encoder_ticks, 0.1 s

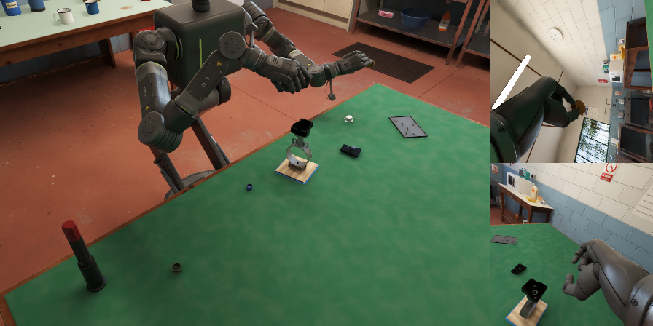R joints 69 29 -36 118 55 -81 44, 493 -32 338, 18 43 -89, 85 39 36, 13, tips 17 27 106, 17 67 108, 6 44 74, -10 40 66, -21 39 59. L joints -18 51 3 121 -60 -79 38, 364 573 192, 7 99 -10, -78 -1 -63, 4, tips 16 -33 124, 16 -59 126, 7 -45 63, -10 -43 56, -22 -42 51. Torso joints 248. Base. Camera 1071 -754 835, -57 52 -64, 67 74 0
2837,2379,1634,3385,2678,1124,2547,13,17,27,106,17,67,108,6,44,74,-10,40,66,-21,39,59,1849,2626,2087,3429,1371,1152,2484,4,16,-33,124,16,-59,126,7,-45,63,-10,-43,56,-22,-42,51,248,0,0,2048

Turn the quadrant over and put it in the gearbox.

2882,2325,1607,3331,2711,1104,2521,13,17,28,106,17,67,108,6,44,74,-10,40,66,-21,39,60,1902,2637,2004,3425,1302,1163,2425,0,16,-48,119,18,-45,121,7,-45,63,-10,-43,56,-21,-42,51,248,0,0,2048
